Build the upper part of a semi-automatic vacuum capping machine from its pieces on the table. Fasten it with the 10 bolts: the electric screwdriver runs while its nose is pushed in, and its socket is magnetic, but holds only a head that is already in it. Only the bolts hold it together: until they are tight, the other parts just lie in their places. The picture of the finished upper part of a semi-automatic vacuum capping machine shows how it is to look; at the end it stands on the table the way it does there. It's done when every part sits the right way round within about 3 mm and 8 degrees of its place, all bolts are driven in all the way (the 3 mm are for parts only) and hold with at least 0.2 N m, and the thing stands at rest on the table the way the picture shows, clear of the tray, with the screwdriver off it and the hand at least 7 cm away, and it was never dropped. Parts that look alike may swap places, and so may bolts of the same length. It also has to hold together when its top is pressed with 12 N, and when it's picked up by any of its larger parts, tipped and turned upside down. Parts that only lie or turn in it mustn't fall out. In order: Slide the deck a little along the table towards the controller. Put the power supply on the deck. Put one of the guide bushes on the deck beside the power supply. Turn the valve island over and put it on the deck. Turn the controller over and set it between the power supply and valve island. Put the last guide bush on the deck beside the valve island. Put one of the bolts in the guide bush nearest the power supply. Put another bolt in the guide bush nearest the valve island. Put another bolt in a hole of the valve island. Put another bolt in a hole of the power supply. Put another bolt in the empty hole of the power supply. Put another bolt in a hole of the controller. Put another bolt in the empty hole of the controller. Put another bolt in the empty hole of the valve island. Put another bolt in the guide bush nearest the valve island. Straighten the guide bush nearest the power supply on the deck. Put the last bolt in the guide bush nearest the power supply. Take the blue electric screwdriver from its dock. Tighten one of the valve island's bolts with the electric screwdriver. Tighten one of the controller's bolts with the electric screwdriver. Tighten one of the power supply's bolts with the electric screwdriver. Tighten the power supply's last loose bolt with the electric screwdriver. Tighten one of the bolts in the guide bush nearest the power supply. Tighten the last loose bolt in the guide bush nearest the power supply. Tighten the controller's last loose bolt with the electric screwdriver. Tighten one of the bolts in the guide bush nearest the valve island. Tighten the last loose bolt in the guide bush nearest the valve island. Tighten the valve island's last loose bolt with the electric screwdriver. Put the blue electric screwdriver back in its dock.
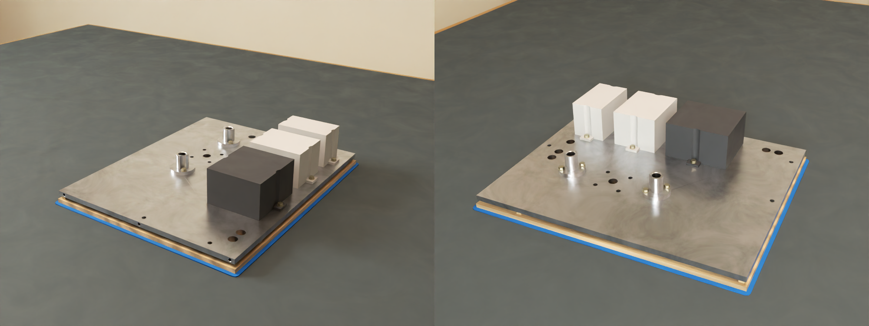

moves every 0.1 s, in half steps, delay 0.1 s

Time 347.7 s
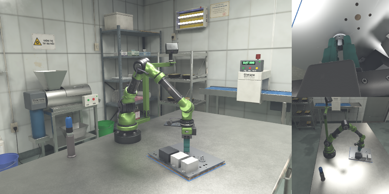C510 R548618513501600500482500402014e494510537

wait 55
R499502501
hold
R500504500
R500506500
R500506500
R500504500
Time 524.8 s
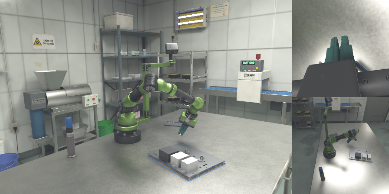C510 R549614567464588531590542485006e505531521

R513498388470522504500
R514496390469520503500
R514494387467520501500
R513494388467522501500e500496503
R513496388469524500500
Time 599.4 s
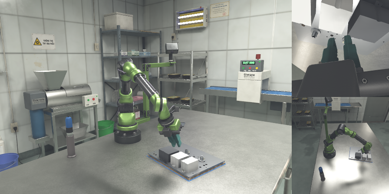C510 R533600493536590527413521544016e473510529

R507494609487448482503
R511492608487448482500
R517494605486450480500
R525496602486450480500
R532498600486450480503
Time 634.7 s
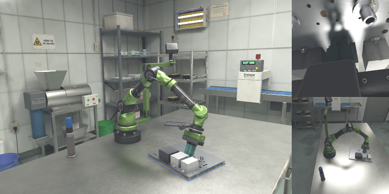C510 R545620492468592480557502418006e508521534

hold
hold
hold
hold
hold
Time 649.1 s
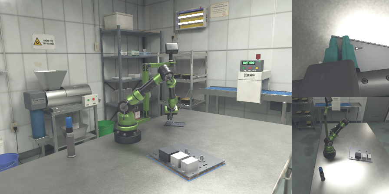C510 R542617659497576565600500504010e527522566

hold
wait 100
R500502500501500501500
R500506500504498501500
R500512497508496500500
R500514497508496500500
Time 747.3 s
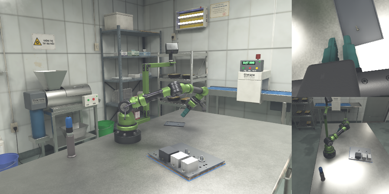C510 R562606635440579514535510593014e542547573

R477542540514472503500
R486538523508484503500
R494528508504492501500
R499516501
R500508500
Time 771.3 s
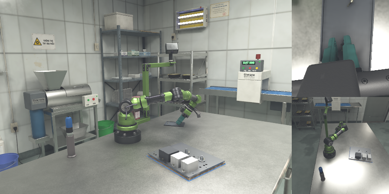C510 R556622645441581506511500599014e544556581

hold
hold
hold
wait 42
R500498500
R500492497
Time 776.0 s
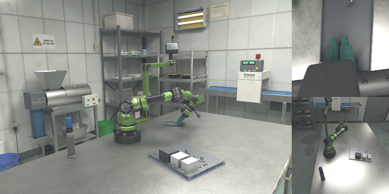C510 R556622645441581507512500599006e544556580

R499486490501502499500
R496482473501508499500
R492482452499516499500e495484429
R487490431497522500500
R483498415499528501500
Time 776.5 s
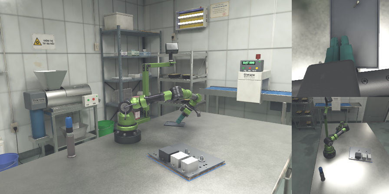C510 R554619639443581510518500598006e544553572

R483502412500528503500
R485506419500526503500
R487510439499518501500
R493514459499512501500
R496516479500506500500
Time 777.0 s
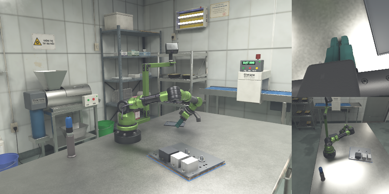C510 R550620618446581523540501592006e536550546

R497516492
R499510499
R500506500
hold
hold
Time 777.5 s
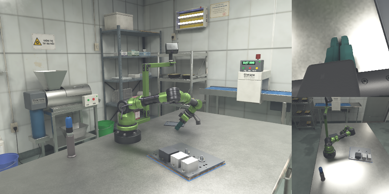C510 R550623615446581525542501591006e535551543

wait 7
R500500500500500500515
R500500500500500500507
hold
hold
hold
hold
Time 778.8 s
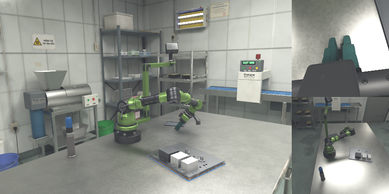C510 R550623615446581525542501591013e535551543

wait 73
R501498499500500503500
R501496499504500507500e503514497
R500496500507500513500
R500496500508500520500
R500496500510500524500
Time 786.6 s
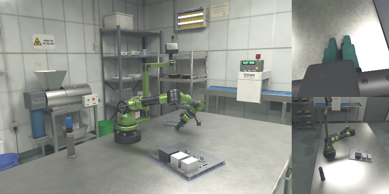C510 R550622615441576527542500591013e536553543

R500498500511500525500
R500500500511500523500
R500502500508500517500
R500502500506500509500
R500502500
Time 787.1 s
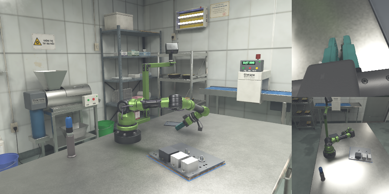C510 R550622615428560533542500591013e538560545

hold
R500502500500500500487
hold
hold
hold
hold
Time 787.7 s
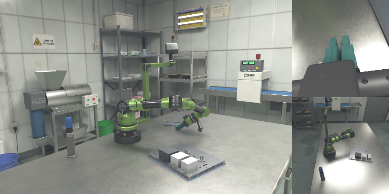C510 R550623615427560534542500591006e539561545

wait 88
R500500500
R500496500
R500486500497502500500
R500476500496504501500
R503472494489512503500
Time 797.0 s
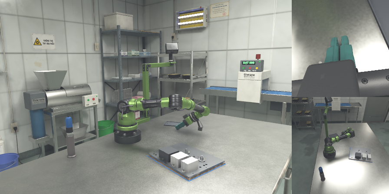C510 R550621615428560534543501590006e538560545

R503470489480520503500
R506470483472530506500e482468479
R507474479465540507500
R509478475460546508500
R509482475459548510500
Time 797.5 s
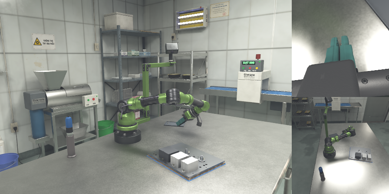C510 R551613611434565537564523573006e535552541

R509484475460550511500
R509486475462552513500
R510490473465552513500
R510494473466552514500e475470486
R510496473467554515500
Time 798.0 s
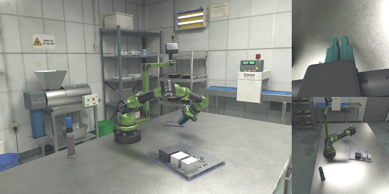C510 R554610604445572542584549524006e528541537

R510498473467554515500
R511498472469554517500
R511500472472556517500
R511500469473558515500
R510502470474556517500
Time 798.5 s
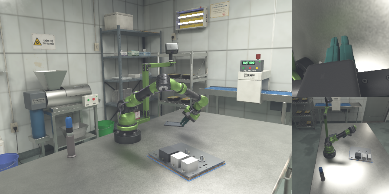C510 R556609597456577547572561467006e521533535

R511502469474556517500
R510502467476558518500e476476499
R510500465477560517500
R511498463479560516500
R513498462480558517500
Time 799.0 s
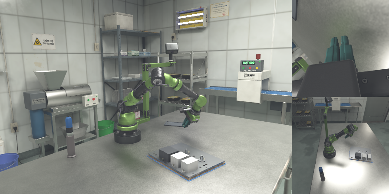C510 R559609588470582549532557425006e514525535

R513498462480560517500
R513500459482560516500
R511500458484560516500
R513500456487562516500
R511498455486562514500
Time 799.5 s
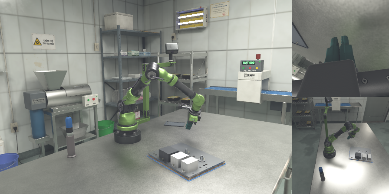C510 R562609577485586549477545413006e508517537

R511498452489562514500
R511500452490564513500
R511500449491564514500e480486503
R510500448491562514500
R507500445493564513500
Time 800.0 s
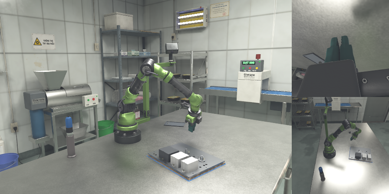C510 R565609564501589545427531439006e502512540

R506500443494564511500
R506500441497564511500
R504500442499564510500
R500500441499566507500
R499498439500566508500
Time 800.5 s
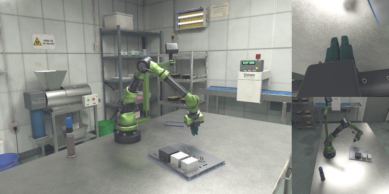C510 R566609548516592537403521490006e498509542

R497498438500564508500
R496500442501560507500
R494502463501538504500
R497500486
hold
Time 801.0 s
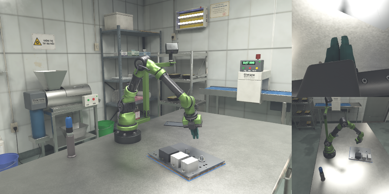C510 R565609535526592528408515537006e495506544

hold
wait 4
R500500494500506500500
R494500472501528501500
R490500448503552503500
R486498435504564504500
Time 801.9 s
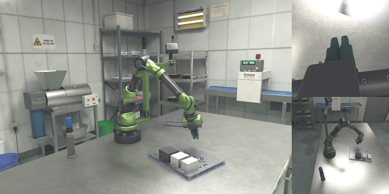C510 R565609533528593526411515544006e495506544

R485496431504566504500
R483496432506564503500
R480498432506564500500
R476500431506566500500
R473500431506566500500
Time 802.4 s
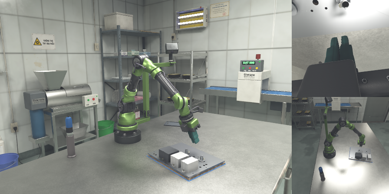C510 R560608515537592511451509587006e493504545

R473500433507564499500
R473502436507560496500
R479508445506550494500e496504487
R487518456504540496500
R500530472503526497500
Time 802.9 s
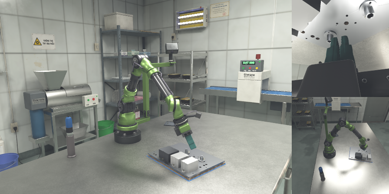C510 R553608498541591495505503600006e492505545

R510536484501512499500
R511534492500504500500
R511526497
R508516500
R504508499
